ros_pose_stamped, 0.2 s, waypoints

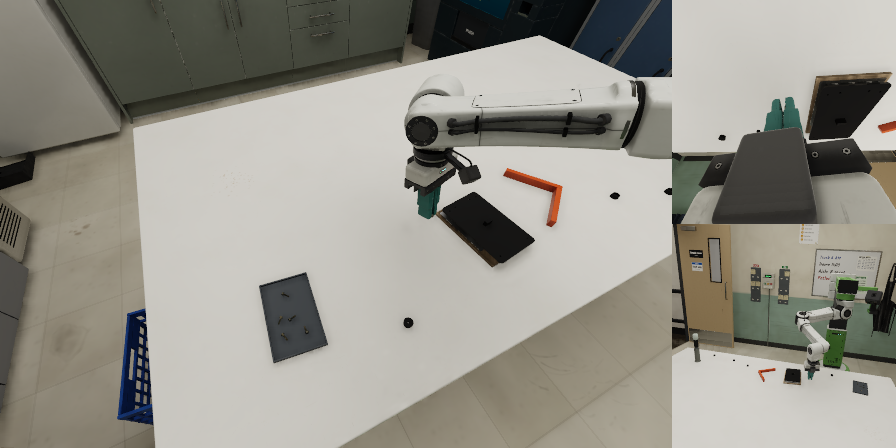R 801 -186 62, -21 -5 -98, 26 -97 0, 6. Base. Head -25 52. Camera 510 163 539, 56 -26 -79, -42 -91 0
pose: {position: {x: 0.8012, y: -0.1860, z: 0.0617}, orientation: {x: 0.986, y: 0.129, z: -0.109, w: 0.012}}
gripper: {position: 0.0061}
base: {forward: 0.0000, left: 0.0000, turn_left: 0.000}
head: {pan: -0.436, tilt: 0.907}

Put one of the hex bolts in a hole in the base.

pose: {position: {x: 0.8093, y: -0.2346, z: 0.0593}, orientation: {x: 0.981, y: 0.082, z: -0.176, w: 0.016}}
gripper: {position: 0.0036}
base: {forward: 0.0000, left: 0.0001, turn_left: 0.000}
head: {pan: -0.435, tilt: 0.908}
